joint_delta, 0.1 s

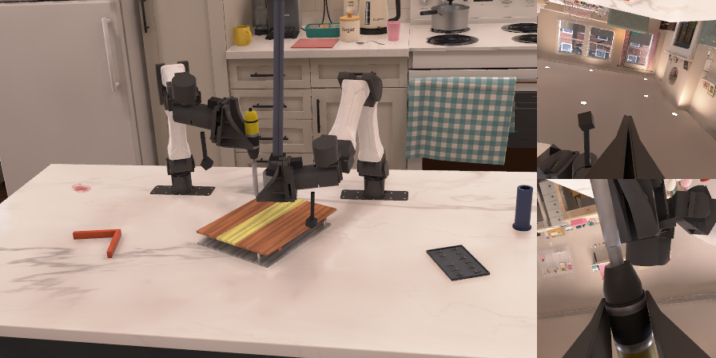R joints 24 22 69 19 32 -16, 474 34 1068, 11 98 -18, -99 11 1, 32. L joints 12 19 112 -26 20 -14, 473 49 926, 12 -99 -8, 99 12 0, 0. Camera 2036 417 1634, -90 -20 -38, -19 98 -6

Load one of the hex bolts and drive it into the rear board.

R500495514481505508495 L500498504494508505500
